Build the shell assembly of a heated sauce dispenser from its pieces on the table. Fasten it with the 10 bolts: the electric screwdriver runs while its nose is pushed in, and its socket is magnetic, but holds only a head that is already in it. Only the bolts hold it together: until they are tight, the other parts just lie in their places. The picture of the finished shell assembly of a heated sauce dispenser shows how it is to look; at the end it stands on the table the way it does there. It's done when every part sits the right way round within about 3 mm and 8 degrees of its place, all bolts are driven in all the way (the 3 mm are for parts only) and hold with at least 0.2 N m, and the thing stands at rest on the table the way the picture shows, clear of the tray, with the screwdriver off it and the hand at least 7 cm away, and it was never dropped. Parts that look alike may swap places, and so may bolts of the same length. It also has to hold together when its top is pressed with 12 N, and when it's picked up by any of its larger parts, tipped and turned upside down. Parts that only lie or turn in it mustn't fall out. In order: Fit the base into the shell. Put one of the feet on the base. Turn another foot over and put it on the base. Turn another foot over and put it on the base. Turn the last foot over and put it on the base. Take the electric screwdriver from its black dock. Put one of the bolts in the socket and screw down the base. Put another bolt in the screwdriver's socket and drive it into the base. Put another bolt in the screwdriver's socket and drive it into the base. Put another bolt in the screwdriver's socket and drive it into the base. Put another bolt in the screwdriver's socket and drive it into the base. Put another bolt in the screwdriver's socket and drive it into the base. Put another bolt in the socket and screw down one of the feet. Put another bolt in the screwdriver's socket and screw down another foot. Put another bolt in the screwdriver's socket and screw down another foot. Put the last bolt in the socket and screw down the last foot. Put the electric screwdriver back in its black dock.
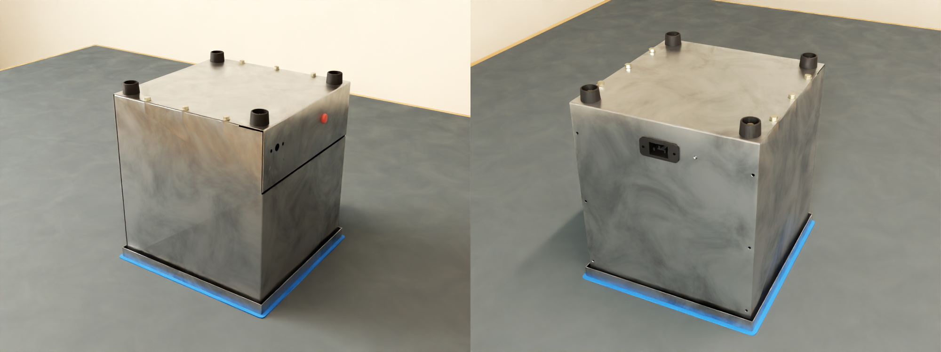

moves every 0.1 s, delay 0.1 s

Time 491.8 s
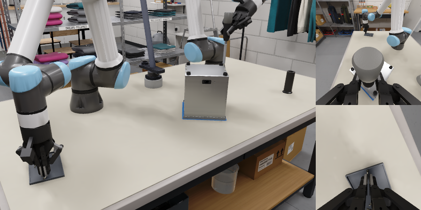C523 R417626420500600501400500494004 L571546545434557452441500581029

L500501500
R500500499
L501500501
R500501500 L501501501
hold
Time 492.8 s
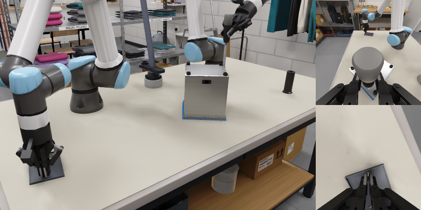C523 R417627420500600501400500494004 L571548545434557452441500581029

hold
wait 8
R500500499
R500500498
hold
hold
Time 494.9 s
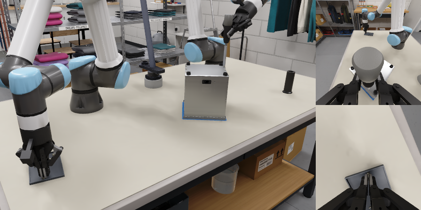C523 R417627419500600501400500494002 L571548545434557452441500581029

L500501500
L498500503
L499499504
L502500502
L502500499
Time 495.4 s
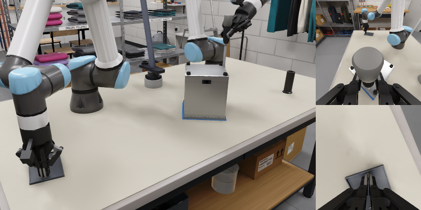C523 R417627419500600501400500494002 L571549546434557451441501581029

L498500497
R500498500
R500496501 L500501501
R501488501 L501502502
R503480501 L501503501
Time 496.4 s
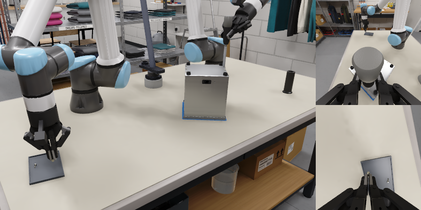C523 R424614425502600507403504476002 L571550545434557451441500581029

R520491515507483496500 L500503500
R519492514507483495500 L500504500
R519493514507483495500
R519494513507483495500
R519494512506483494500
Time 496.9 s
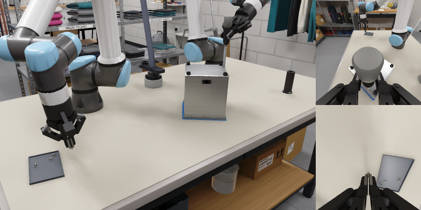C523 R435610433506598521416516448002 L571550546434557451441500581029

R517494513506483494500
R515494513507483494500
R515494513507483494500
R515495513507484494500
R515494513507484494500
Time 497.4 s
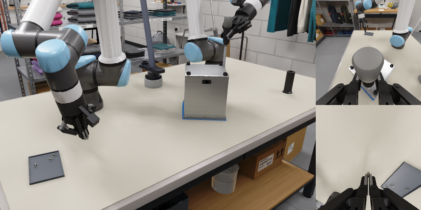C523 R444606440508594534440532427002 L571550546434557451441500581029

R514494512507484493500
R514494512507484493500
R514494511507484493500
R514494511506484493500
R513494512507485492500
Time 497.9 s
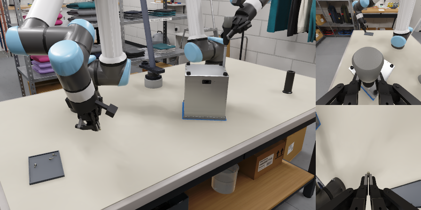C523 R452603446507588547469547417002 L571550545434557451441500581029

R513494512507485492500
R514495512507485492500
R515495512507484492500
R514495511508485492500
R515495510508485491500
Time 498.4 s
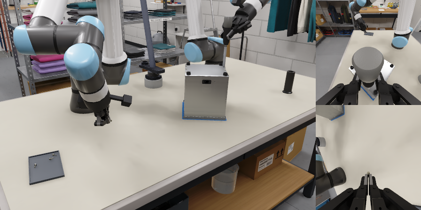C523 R460600453504580559501559419002 L571550545434557451441500581029

R514496511508486491500
R513495512508486491500
R513495512508486491500
R514495512508486491500
R514495512509486490500
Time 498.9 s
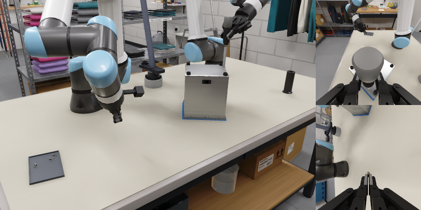C523 R467597459500571570532567433002 L571550546434557451441500581029

R515494512509487490500
R515493511509488490500
R515493511509487490500
R514494511510487490500
R514493511510488490500
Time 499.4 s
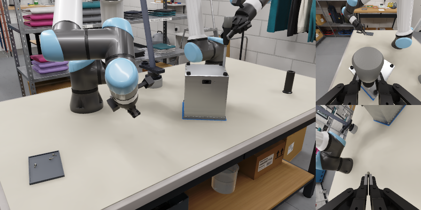C523 R475593465493560580559567455002 L571550545434557451441500581029

R515494511510488489500
R516494512510489489500
R516494512510489490500
R516493513510489490500
R516494514511489489500
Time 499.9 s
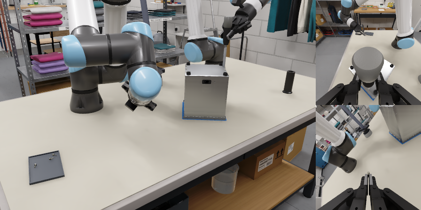C523 R484590471485547587579558482002 L571550545434557451441500581029

R517494515512490489500
R517494515512491489500
R518493515512491489500
R520492515512491489500
R521491516512491489500
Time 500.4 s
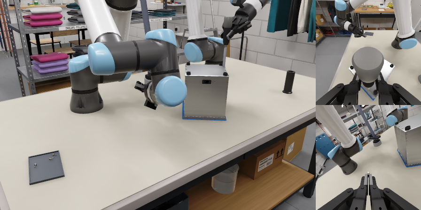C523 R493586479477532592591541509002 L571550545434557451441500581029

R521491516513492489500
R522491517514493489500
R523491520514493489500
R526489524513493489500
R528488528514494489500
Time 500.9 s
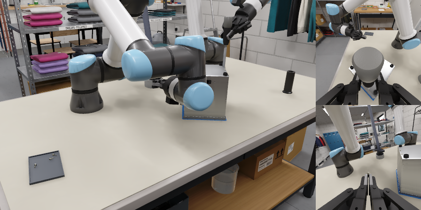C523 R506581489468516593594516529002 L571550546434557451441500581029

R522490529511496492500
R512493529508498495500
R504496526504499497500
R498500521 L500502500
R497501513
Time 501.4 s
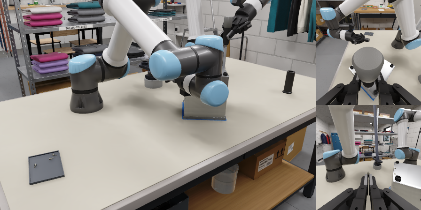C523 R514577504463506593593500537002 L571550546434557451441500581029

R498501504
hold
hold
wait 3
L500504500
L500505500
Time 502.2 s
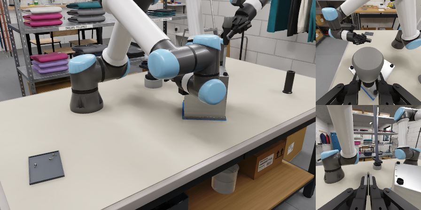C523 R513577506464506593593500536002 L571550546434557451441500581029

hold
hold
L501503500
hold
hold
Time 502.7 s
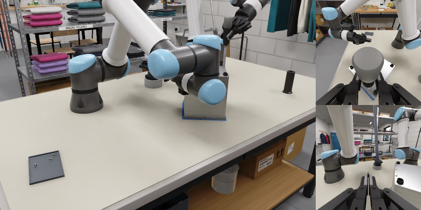C523 R513577506464506593593500536002 L571551546434557451441500581029

hold
hold
hold
hold
hold
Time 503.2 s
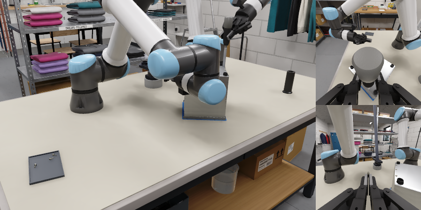C523 R513577506464506593593500536002 L571551545434557451440500580029

hold
hold
hold
hold
hold
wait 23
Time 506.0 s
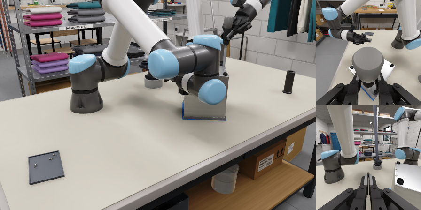C523 R513577506464506593593500536002 L571551545434557451441500581029

hold
hold
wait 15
L499498500
L498488500
L491480496
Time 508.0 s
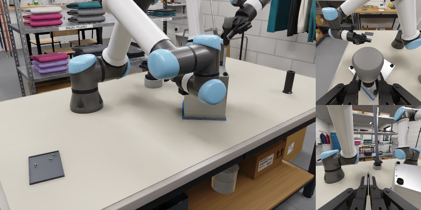C523 R513577506464506593593500536002 L571550545434557451441500581029

L478477486
L467482478
L462487475
L461490475
L459492474
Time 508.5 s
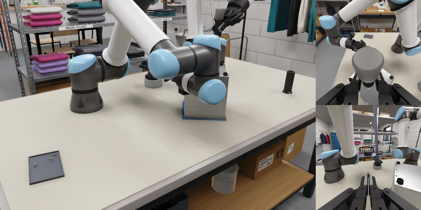C523 R513577506464506593593500536002 L558541538434558452441500581029

L459494475
L458495475
L458496474
L460495474
L461496474
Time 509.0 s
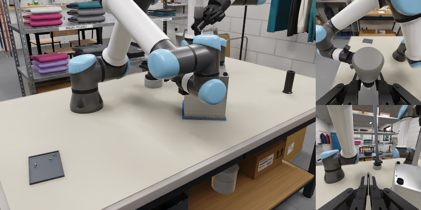C523 R513577506464506593593500536002 L536538524434558452441500581029

L460497475
L462498477
L467498480
L476501484
L486505490
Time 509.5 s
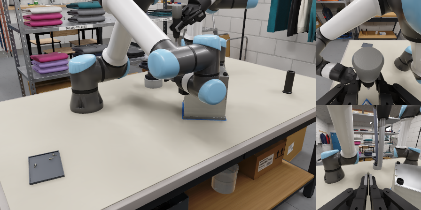C523 R513577506464506593593500536002 L515537511434558452441500581029

L495507495
L499505498
L501503499
L501502500
L501502499
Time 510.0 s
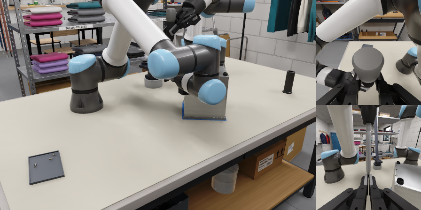C523 R513577506464506593593500536002 L511539508434557452441500581029

L500503499
L501503500
hold
hold
hold
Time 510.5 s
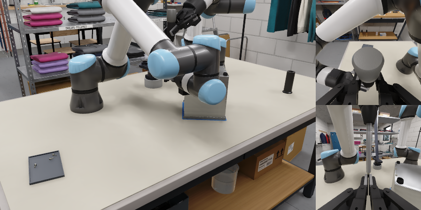C523 R513577506464507593593500536002 L511540508434557451441500581029

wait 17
L499504499
hold
L500504499
L500504500
hold
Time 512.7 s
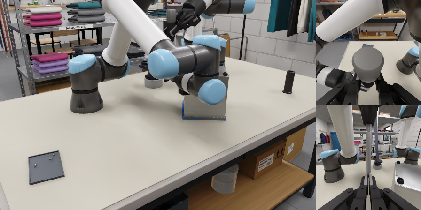C523 R513577506464507593593500536002 L511540508434557451441501581029

L500504500
hold
L500502500
L500499500
L500499500
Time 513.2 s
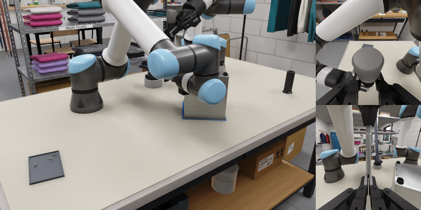C523 R513577506464507593593500536002 L511540508434557451441500581029

hold
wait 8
R500499500501500500514
R500499500501500500504 L500500500
L500499500
hold
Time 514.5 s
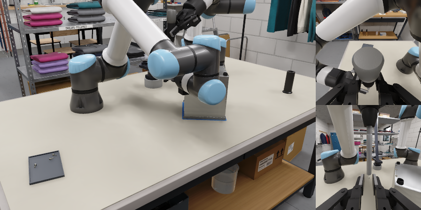C523 R513577506464506593593500536020 L511541508434557452441500581029

R501501500500500500497
hold
L501498500
R500502493499500500495 L502493503
R500504483499500500495 L504484507
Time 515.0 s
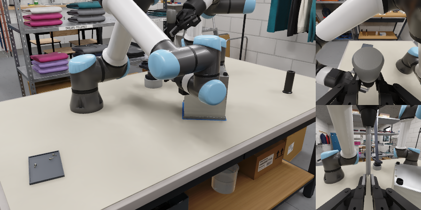C523 R513577506464506593593500536009 L511541508434557452441500581029

R491509475496500499510 L509484519
R476513473493500497500 L515492532
R466515472490500496500 L518499541
R460517471488500495500 L519502545
R459516472486500495500 L520505546
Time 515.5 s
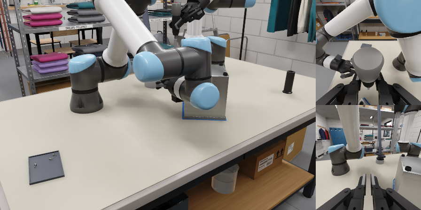C523 R504582493465515592593500536010 L517536520434557451441500580029

R459516473484500494500 L521506546
R460515474483500494500 L519507545
R459513474482499494500 L518507543
R460512474482499494500 L516508539
R463513475482499493500 L513508533
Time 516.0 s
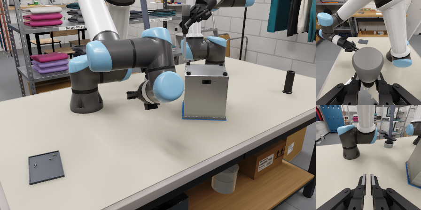C523 R482591479469543585594501535010 L529539545434556451441500580029

R464514475481500493500 L509509524
R464513474481500493500 L505511514
R462513474481499494500 L502510507
R462513474482499494500
R462513475482500494500
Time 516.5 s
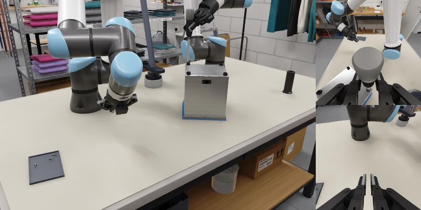C523 R461598466476571566594500534010 L533544556434557451441500581029

R461513475481500494500
R462513475481499494500
R461512474481499494500
R460512474482500494500
R459512474482500494500
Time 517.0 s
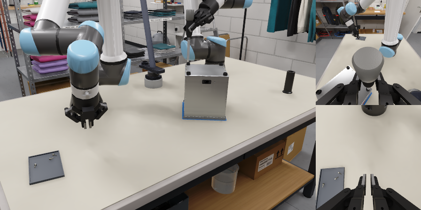C523 R441606452486590541594500533010 L533544556434557452441500581029

R459513474483500494500
R459512473484500495500
R459513473485500496500
R460515473486500496500
R465518476489500497500
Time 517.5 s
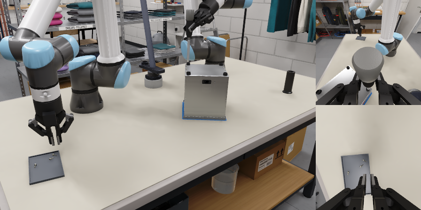C523 R418613438496599514595499532010 L533544556434557452441500581029

R471520481492499498500
R481519488495499499500
R492517494
R499511498
R500505499
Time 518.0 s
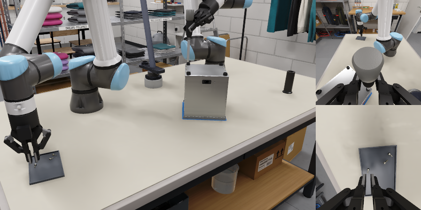C523 R406622430501600502595499533010 L533544556434557452441500581029

hold
hold
hold
hold
hold
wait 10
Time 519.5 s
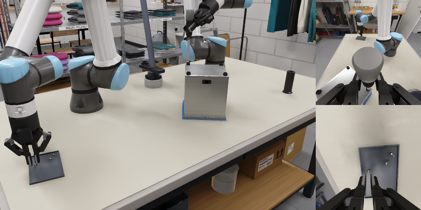C523 R405624430500600502595499533010 L533544556434557452441500581029

hold
hold
hold
hold
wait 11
R500501500500500500503
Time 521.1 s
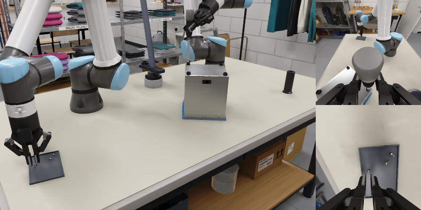C523 R405624430500600502595499533010 L533544556434557452441500581029

R501502500500500500503 L501500500
R502504499500500500493 L502502499
R501505498 L502502499
R500505499 L502502499
R500504500 L501502500
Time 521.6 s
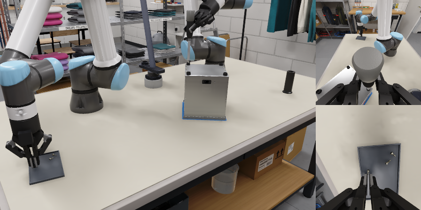C523 R406625429500600502595499533004 L534545556434557452441500581029

R500504500 L501501500
L501501500
R500502501 L500501500
hold
R501501502 L500500501
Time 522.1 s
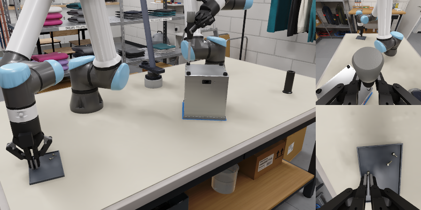C523 R406627429500600502595499533004 L534546556434557452441500581029

R501502502 L501501500
hold
R500501501
L499500500
R500501500 L499501500
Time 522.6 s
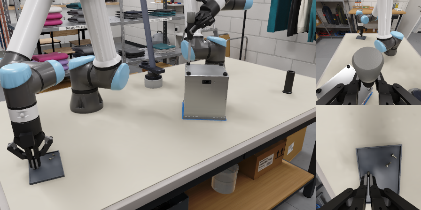C523 R406627430500600502595499533003 L534546556434557452441500581029

hold
L500502500
hold
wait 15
L500501500
L500499500
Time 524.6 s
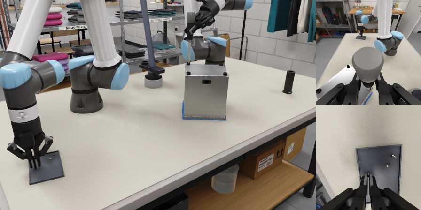C523 R406627430500600502595499533003 L534546556434557452441500581029

L499498500
L499498500
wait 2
L500499500
hold
L500500500
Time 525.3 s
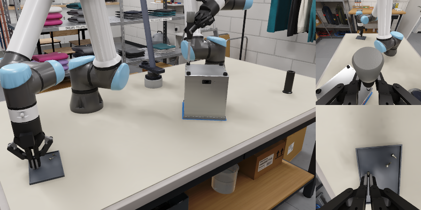C523 R406627430500600502595499533003 L534546556434557452441500581029

L500501500
R500499500 L500502500
R500498500
R499493500
R500484501 L500502499
R506475505501500501500
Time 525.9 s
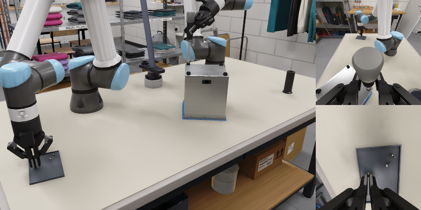C523 R406626430500600502595499533003 L534546556434557452441500581029

R520471513505500502500
R532472520509500503500
R539476526512500504500
R542481528514500505500
R544485529516500506500
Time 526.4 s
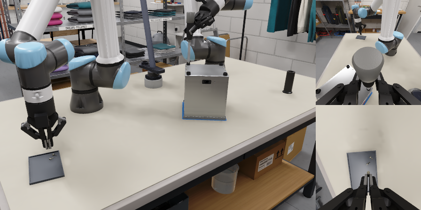C523 R418612438496599512594500533003 L534546555434558452441500581029

R545487528517500506500
R544488528518500506500
R543488527519500506500
R541488525519500506500
R538487524519500506500
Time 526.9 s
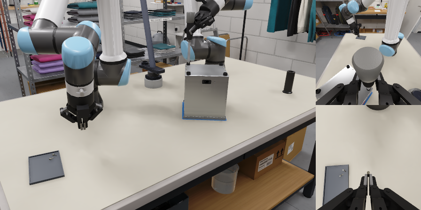C523 R442604453484590540594501533003 L534546555434557452441500581029

R538485524519500506500
R537485524518500506500
R536486524519500506500
R536486523519500506500
R538485522519500506500
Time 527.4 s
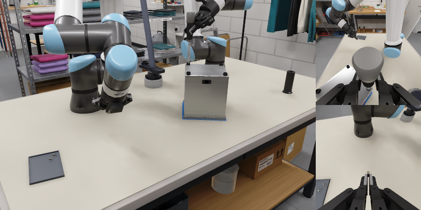C523 R462596465474570566594502535003 L534546555434557452441500581029

R539485521519501506500
R541485523520501507500
R541486524519500507500
R543486524518500507500
R544487525518501506500
